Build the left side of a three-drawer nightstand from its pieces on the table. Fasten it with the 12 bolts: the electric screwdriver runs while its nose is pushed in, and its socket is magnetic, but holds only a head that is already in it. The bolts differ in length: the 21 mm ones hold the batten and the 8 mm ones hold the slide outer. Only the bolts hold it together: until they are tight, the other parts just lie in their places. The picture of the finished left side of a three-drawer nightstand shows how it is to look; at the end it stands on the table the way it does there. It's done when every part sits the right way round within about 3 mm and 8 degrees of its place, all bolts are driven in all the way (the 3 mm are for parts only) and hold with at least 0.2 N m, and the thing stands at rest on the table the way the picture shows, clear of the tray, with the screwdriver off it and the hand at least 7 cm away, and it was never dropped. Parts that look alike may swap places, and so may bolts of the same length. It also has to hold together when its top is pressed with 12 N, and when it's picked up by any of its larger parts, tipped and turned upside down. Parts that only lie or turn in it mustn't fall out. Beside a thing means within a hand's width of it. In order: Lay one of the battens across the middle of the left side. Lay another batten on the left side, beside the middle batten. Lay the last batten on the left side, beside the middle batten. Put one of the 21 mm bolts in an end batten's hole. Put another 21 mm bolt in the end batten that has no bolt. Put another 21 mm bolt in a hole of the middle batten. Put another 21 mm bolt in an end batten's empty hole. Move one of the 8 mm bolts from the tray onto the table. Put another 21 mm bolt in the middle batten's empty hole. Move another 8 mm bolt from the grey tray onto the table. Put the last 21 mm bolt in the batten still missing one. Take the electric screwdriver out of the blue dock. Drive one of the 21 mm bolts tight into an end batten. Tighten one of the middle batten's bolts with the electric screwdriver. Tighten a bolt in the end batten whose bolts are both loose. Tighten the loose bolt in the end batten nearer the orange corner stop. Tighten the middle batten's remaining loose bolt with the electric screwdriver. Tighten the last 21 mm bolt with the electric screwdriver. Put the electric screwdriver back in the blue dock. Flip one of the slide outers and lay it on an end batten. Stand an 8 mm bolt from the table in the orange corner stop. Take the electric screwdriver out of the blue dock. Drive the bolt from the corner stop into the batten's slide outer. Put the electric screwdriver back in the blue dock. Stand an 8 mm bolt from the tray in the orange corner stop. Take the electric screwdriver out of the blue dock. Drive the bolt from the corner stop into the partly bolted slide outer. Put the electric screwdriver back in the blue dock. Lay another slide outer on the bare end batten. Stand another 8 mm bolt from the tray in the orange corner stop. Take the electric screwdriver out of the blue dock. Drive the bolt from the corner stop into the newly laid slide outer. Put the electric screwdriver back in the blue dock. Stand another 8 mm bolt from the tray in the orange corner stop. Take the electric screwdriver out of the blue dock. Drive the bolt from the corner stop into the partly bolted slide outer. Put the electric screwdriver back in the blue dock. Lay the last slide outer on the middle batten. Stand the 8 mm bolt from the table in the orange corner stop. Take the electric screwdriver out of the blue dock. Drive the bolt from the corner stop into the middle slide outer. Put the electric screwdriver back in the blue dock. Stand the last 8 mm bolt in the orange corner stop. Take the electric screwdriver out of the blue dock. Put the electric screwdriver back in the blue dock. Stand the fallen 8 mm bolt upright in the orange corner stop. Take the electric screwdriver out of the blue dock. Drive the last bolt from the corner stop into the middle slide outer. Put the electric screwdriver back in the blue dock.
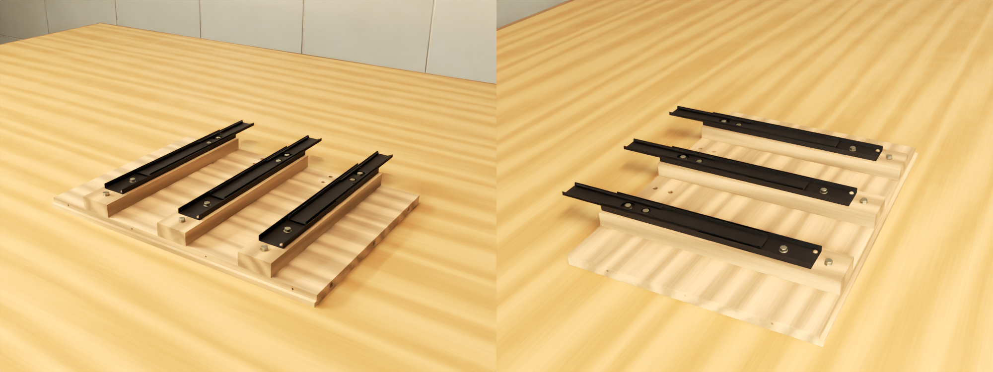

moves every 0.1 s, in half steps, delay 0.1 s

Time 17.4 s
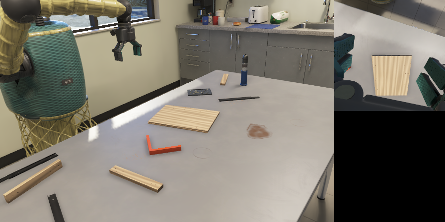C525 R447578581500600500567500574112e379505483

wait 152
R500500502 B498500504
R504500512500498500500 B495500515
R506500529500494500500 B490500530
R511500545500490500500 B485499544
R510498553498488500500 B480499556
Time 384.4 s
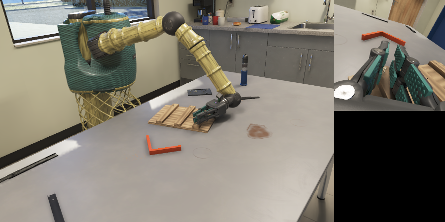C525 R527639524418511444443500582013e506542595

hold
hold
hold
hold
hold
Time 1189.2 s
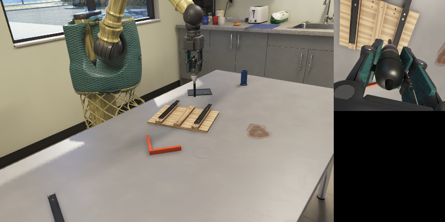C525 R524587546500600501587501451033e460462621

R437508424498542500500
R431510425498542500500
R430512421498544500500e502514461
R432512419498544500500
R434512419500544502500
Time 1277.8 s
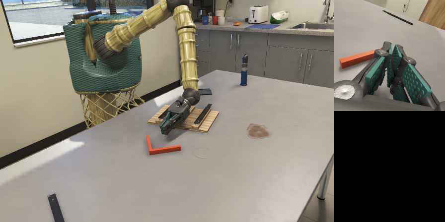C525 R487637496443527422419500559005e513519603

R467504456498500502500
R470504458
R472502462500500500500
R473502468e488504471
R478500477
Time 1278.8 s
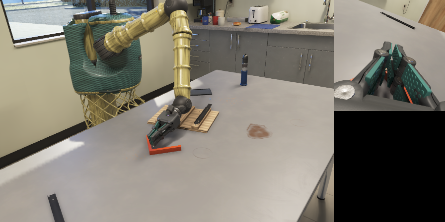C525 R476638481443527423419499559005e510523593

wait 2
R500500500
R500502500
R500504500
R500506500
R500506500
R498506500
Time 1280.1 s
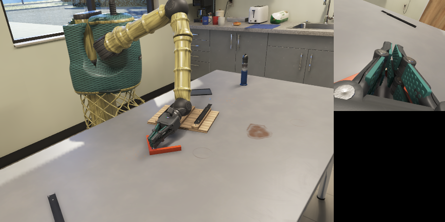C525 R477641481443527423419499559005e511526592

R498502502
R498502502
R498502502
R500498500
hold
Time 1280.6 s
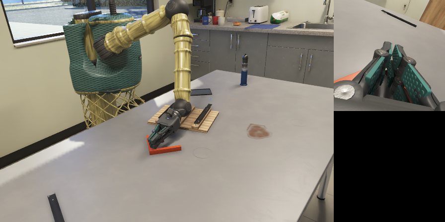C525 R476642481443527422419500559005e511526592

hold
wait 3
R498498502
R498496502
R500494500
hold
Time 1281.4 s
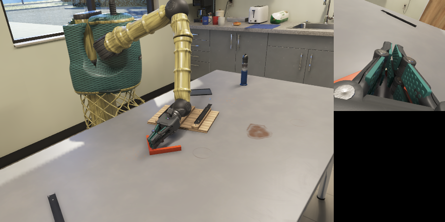C525 R476641481443527423419499559005e511526592

hold
hold
hold
R498498502
hold
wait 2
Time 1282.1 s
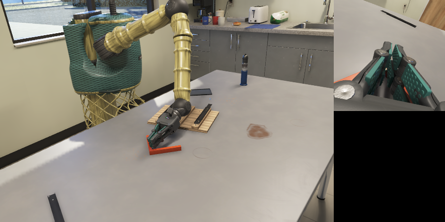C525 R476641481443527423419499559005e511525592

hold
R498498500
hold
R498498500
R496500501
hold
R498498500
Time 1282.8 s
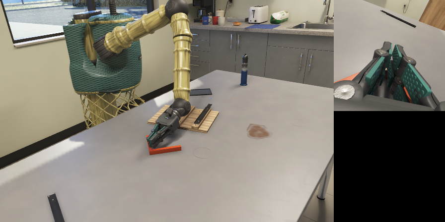C525 R475641481443527423419499559005e511526592

R498498500
R498498500
R496498501
hold
R500498502
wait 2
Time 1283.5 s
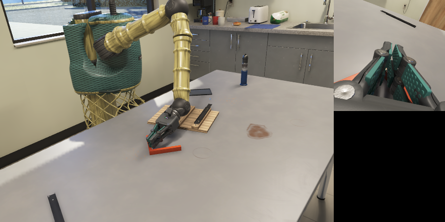C525 R475641481443527423419499559005e511525592

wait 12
R500498500
hold
R500498498
hold
R500498498
R502498498
R502498498
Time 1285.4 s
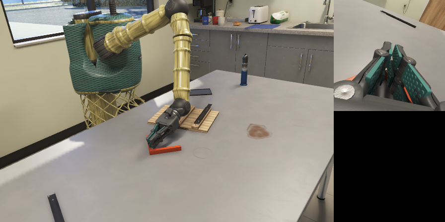C525 R475641480443527423419499559005e511525592

R500498498
R497498496
R499500496
R500498502
hold
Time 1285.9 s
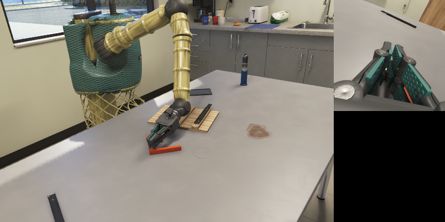C525 R475641480443527423420499559005e511525592

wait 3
R500500500
R498500500
hold
R496498503
hold
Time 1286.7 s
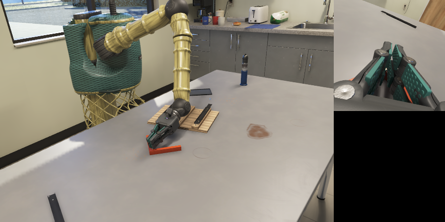C525 R475641480443527422419500559005e511526592

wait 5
R498498500
R498496500
R501490504
R505486509
R512486516
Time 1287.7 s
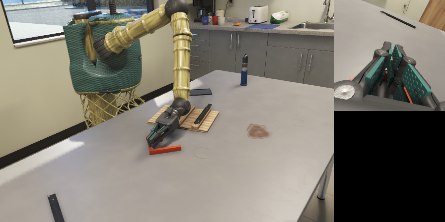C525 R475639481443527422419499559005e511524593

R518488524
R525490535
R531492544
R535492549e507484531
R538492551
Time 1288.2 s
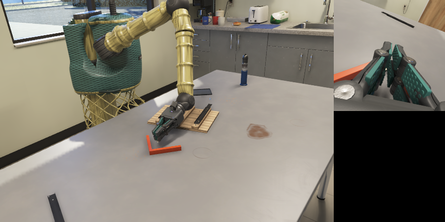C525 R483637491443527422419499559005e513520601

R535494545
R528494538
R521496531
R513498522e501492510
R508498513
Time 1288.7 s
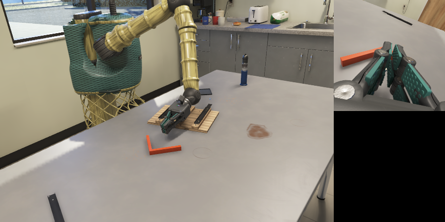C525 R490636500443527422419499559005e514518607

hold
R500500502
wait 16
R495498495
R492498489
R485502482
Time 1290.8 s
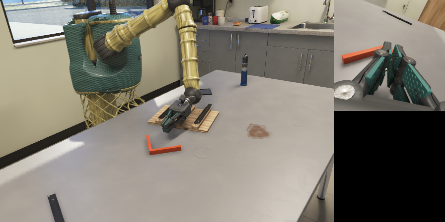C525 R490636500443527423420499559005e514518607

R480504475
R472506464
R466506458e491512467
R465506457
R467506456
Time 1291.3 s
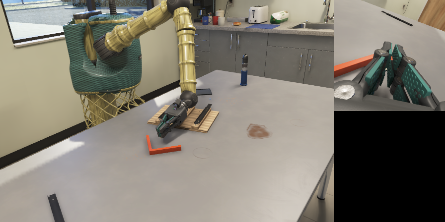C525 R483637491443527423420499560005e513521600

R474504461
R479504469
R483500478e493504483
R490498487
R495498495
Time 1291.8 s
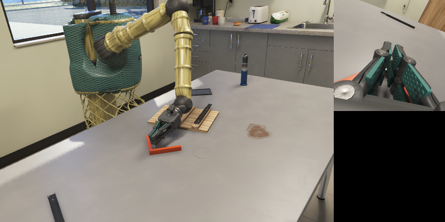C525 R477638482443527423420499559005e511523594

hold
hold
R500498502
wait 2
R500500502
R500504502
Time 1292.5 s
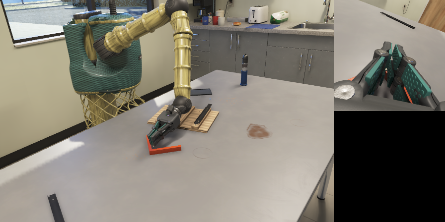C525 R476638481443527423419499559005e511523594

R500506500
R500508500
R498508502
R500506502
R500504502
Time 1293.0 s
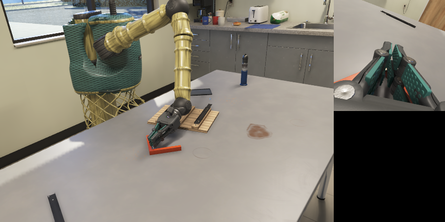C525 R476640482443527423420499559005e512525594

hold
R500502500
R500504500
hold
R500502502
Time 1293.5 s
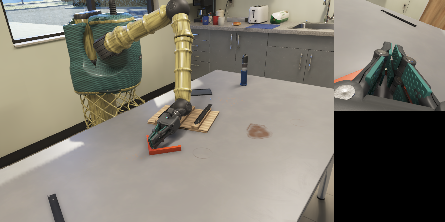C525 R476642482443527423419499559005e512526593

R500502502
R500498502
hold
hold
hold
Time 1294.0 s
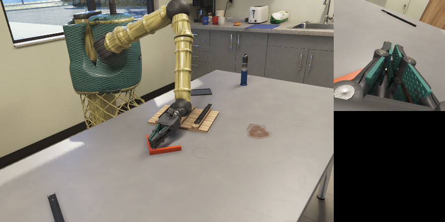C525 R476642482443527423419499559005e512526593

hold
hold
hold
R500496500
R500494500
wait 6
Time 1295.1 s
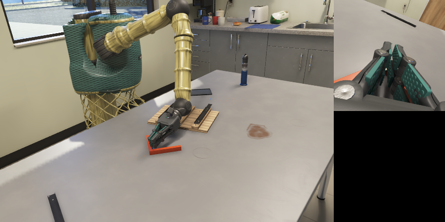C525 R476641482443527423419499559005e512526594

hold
R498496502
hold
R498496500
hold
R498498500
R496498501
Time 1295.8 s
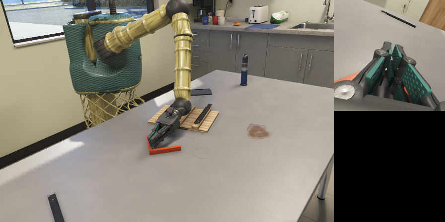C525 R476641481443527423419499559005e512526594

hold
R496500501
hold
R496498499
hold
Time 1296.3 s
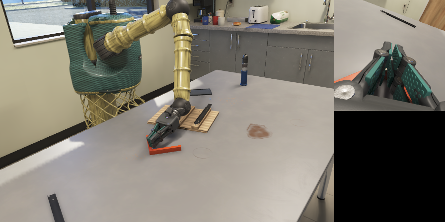C525 R475641481443527423419499559005e512526593

R496498501
hold
R496498501
hold
R500498500
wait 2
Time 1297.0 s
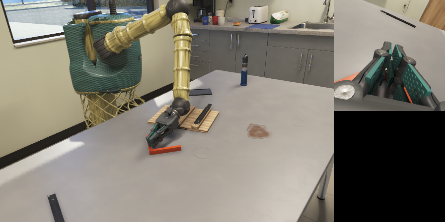C525 R475640481443527423419499559005e512526593

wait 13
R500500500
hold
R500500498
R500498498
R500498498
R500498498
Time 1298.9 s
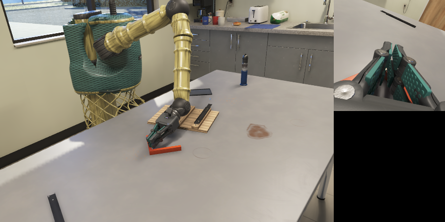C525 R475641481443527423419499559005e512526593

R500498498
R500498498
R500498498
R500498498
R500498498
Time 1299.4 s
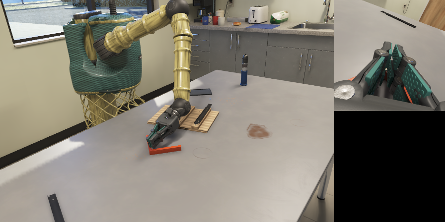C525 R475641480443527423419499559005e512526593

R500498498
R500498498
R500498498
R500498500
hold
hold
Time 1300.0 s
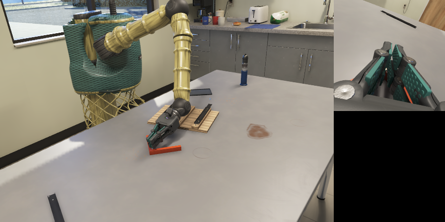C525 R475640479443527423420499559005e512526592

hold
hold
hold
hold
hold
R498500498
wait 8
R498500500
hold
R500502500
hold
R500502500
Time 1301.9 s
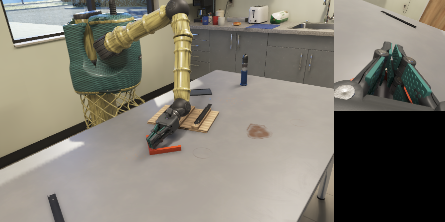C525 R475641479443527423420499559005e512526592

hold
R498500500
R498500500
hold
R498502500
hold
R500498500
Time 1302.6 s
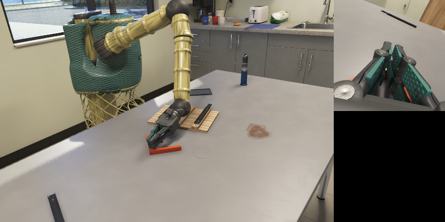C525 R475641480443527422419499559005e512527592

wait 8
R498500500
hold
hold
hold
R500498500
hold
hold
hold
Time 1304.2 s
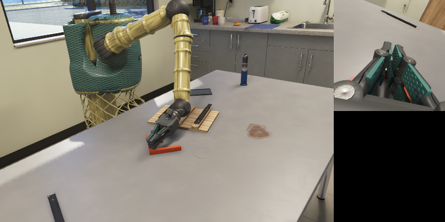C525 R475641479443527423419499559005e512527592

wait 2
R498498500500500500514
R498498500500500500503
R498500500498500500506
hold
R500498500
hold
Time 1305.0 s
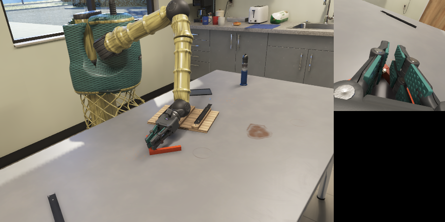C525 R475641479443526422419500559013e512527593

hold
R500498502
hold
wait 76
R500492500
R502484500
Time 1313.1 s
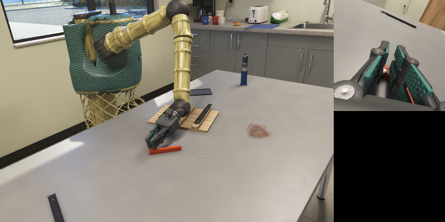C525 R475641479443526422419500559013e512527593

R503474504502500500500
R505462509504498497500
R511450519505498495500
R516440528505498495500e473428526
R525432535507498495500
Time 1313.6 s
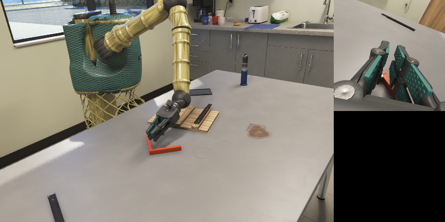C525 R477629483445531423419500558013e508514598

R536428539509496495506
R545430548511496492500
R549432560513496492500e445410542
R554438569513496492500
R557448575513496492505e447426542
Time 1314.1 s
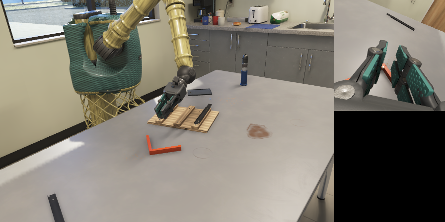C525 R490611497451543424416499554019e495490610

R560458580513496492500
R556466581513496492504
R558470579513496492500e453452527
R560470578515496492503
R560476576515496492500
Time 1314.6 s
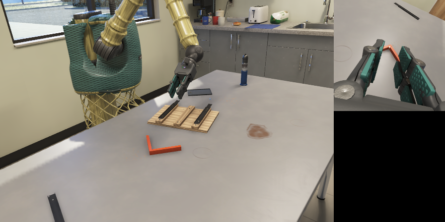C525 R504602517457554428414499551032e485478618

R564480578513496492504
R570482581513496494500e473476512
R571482583515496494503
R567484583515496492500
R563482586513496492504
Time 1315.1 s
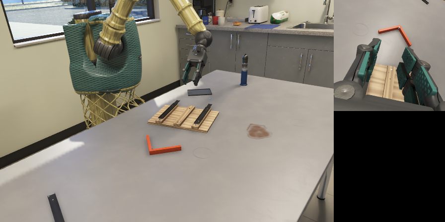C525 R522596539464566434412499547040e477470624

R565484590513496494500e483488509
R567486589515496494503
R568488581515496492500
R566488579515496492504
R568486581515496494500
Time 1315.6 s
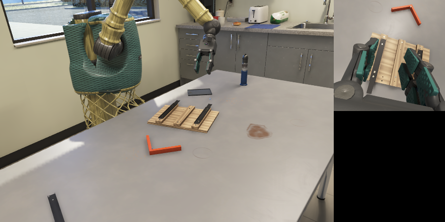C525 R541591565472576442409500542054e473466628

R572486580515496494503
R570490581515496494500e509506495
R569492583515496494504
R564494582513496494500
R564498582513494494503
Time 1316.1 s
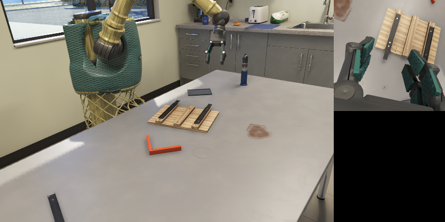C525 R560588588479585451408499538061e476468629

R567500583515494494500
R567500583515496494500e525518492
R569500585515496494503
R569498585515496494504
R569498585517496493500
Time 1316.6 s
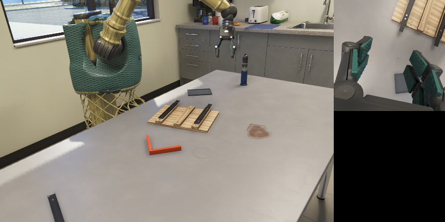C525 R578587611486591462406499534069e483473630

R571498583517496493500
R571502583515494494500
R569506585515494494500
R567508585518496495504
R564510582518496495500
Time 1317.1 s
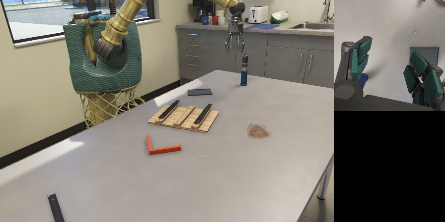C525 R595587632491596473404499529072e491479633

R569514583519494493497
R569516585519494493500
R564516578519494493500
R554518569517496493500
R543514558515496494500
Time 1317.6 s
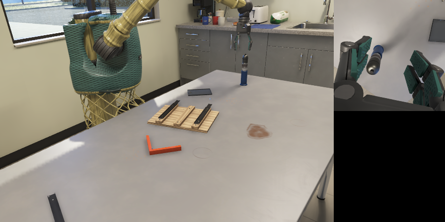C525 R613591655497600491403499524070e505492636

R535512547514496496500
R525510535512498496500
R517510520508498497500
R508506511
R503502504502500500500
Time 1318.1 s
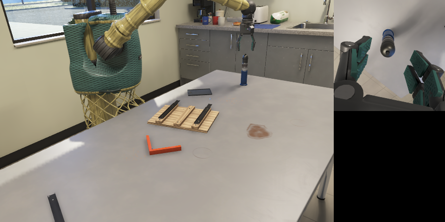C525 R619593664499600499402500521070e509497636

R500500502502500500500
hold
hold
R500498500
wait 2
R500500500
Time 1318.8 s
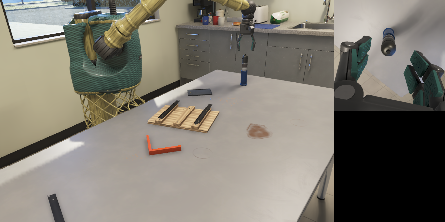C525 R620593664499600500402499521070e509497636

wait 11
R500502500
R500506502
R502516502
R502530502
R500544502
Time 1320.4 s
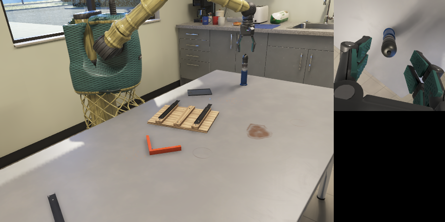C525 R620597664499600499402499521070e510499636

R498554500
R498556498500500500491
R498556500
R500550502500500500490
R502540502
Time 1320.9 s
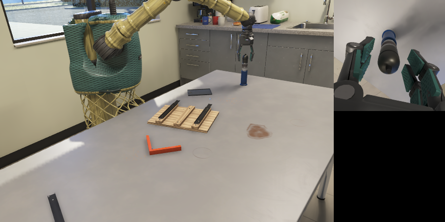C525 R620611664499600500402499521058e513503636

R500528502
R498516500
R500508500
hold
hold
